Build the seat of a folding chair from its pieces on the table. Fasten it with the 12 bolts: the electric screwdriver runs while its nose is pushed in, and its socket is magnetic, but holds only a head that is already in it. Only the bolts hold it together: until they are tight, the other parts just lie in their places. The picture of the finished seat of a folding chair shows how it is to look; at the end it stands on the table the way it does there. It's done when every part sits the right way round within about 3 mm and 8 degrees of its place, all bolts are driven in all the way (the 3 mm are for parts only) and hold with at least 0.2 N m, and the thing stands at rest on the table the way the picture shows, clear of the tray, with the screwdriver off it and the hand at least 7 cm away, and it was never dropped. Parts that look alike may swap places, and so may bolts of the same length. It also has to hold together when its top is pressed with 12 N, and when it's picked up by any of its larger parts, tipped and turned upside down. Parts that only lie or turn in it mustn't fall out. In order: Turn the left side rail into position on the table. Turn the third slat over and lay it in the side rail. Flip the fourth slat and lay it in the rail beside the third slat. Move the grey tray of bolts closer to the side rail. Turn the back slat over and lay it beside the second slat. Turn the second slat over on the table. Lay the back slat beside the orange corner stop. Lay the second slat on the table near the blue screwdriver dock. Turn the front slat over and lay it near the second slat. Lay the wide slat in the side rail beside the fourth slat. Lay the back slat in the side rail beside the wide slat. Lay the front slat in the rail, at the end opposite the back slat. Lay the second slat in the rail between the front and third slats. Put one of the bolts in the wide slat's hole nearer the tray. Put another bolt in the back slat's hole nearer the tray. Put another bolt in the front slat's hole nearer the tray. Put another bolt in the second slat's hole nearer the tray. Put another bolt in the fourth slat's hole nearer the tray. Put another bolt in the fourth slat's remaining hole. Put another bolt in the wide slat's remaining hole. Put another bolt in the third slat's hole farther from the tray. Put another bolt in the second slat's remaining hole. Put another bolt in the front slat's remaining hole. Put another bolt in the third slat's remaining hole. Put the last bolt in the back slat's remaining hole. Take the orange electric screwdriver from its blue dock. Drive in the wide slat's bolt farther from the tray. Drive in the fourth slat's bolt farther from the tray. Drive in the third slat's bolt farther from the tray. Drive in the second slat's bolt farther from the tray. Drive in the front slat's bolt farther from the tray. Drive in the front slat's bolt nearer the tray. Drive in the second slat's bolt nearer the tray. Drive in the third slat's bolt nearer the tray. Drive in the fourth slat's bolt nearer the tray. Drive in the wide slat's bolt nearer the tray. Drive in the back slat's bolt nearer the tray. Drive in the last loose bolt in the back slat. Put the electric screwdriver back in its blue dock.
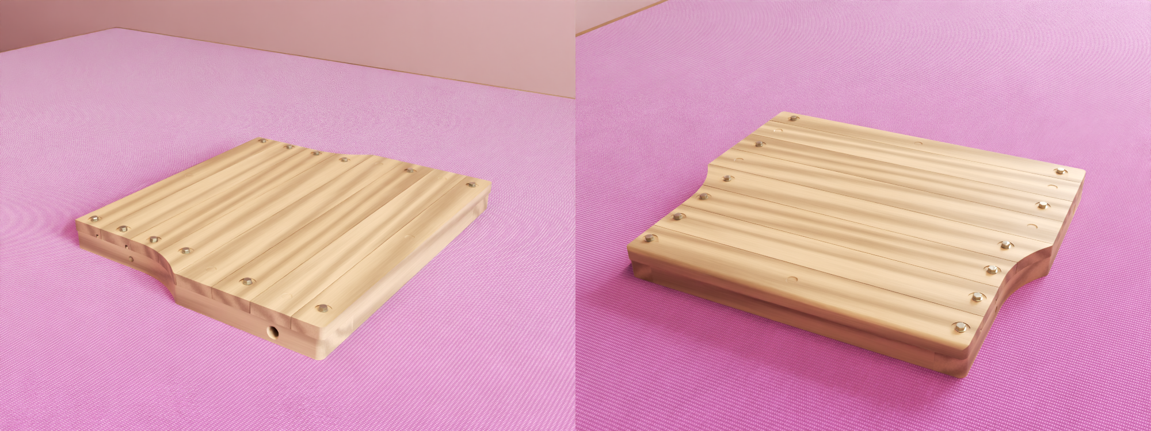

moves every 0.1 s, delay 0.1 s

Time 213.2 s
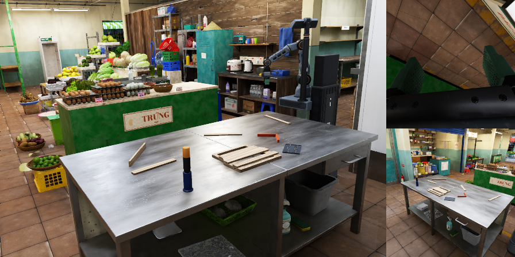C516 R668608983501600500488501401093e744520972

R500500500 B533500500
B528500500
B523500500
B518500500
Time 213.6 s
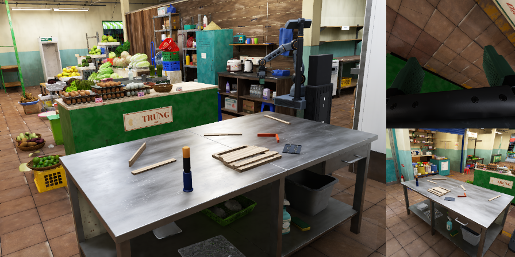C516 R660608994501600500489501401093e736520984

B512500500
B506500500
B503500500
B505500504
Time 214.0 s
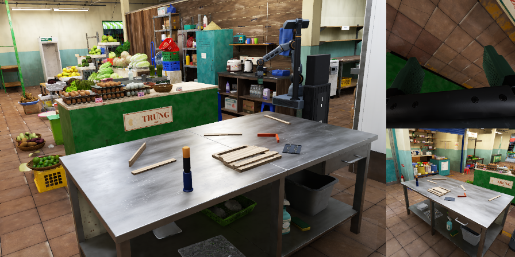C516 R657608998501600500489501401093e732520988

R499500497500499500500 B510500511
R498500494500498500500 B515500520
R498500490500497500500 B520500528
R498500489500497500500 B525500535
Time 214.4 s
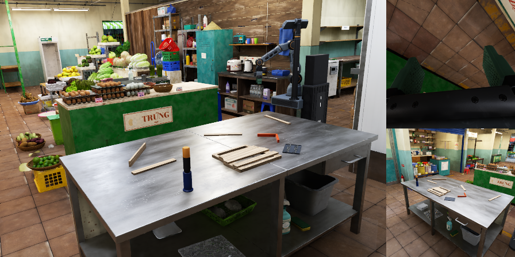C516 R653608996501600501495501400093e730520991

R498500490500497500500 B530501541
R499500490500496500500 B534501548
R499500490500496500500 B539502553
R500500491500497500500 B543502559
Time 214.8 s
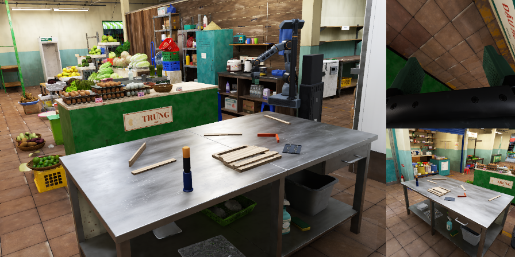C516 R643608990500600501512501401093e720520998

R500501493500498500500 B547503564
R501500493500498500500 B551503568
R501500493500498500500 B554504572
R500500495500498500500 B557504575
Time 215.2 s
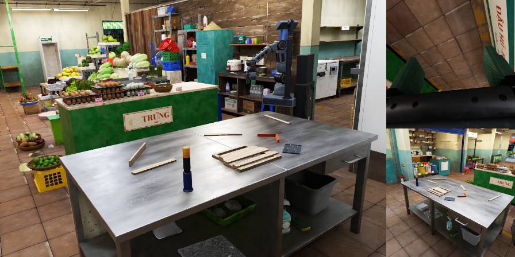C516 R630608982500600501534501406093e704520999

R502500495500498500500 B559505578
R502500496 B561505580
R501500496499499500500 B562505581
R501500497 B564505581
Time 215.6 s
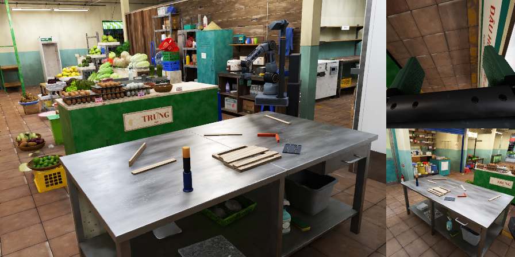C516 R615608971500600501557501418093e681520999

R500500499500499500500 B565506584
R501500499 B566506585
R501500498 B565506583
R500500500 B565506581
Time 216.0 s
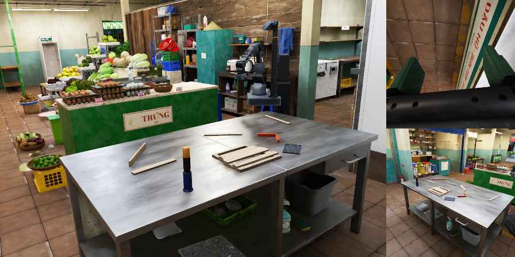C516 R603608957499600501577501436093e654520999

B564506581
R499500501 B563505579
R498500501500501500500 B560505576
R498500501 B559505575
